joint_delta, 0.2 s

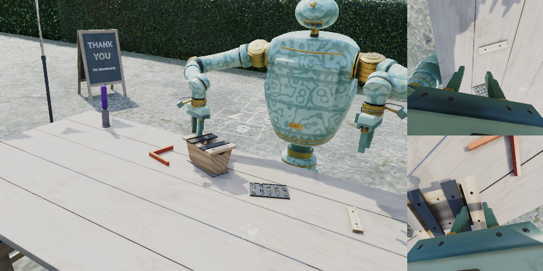R joints 57 67 -60 113 107 -106 -83, 421 -350 134, 1 0 -100, -38 -93 0, 34. L joints 80 65 -69 119 128 -121 -7, 419 308 237, 0 0 -100, 99 -17 0, 48. Torso joints 324. Base. Camera 1633 385 692, -80 -46 -38, -52 86 4

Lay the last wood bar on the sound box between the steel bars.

R505500501500507494502500
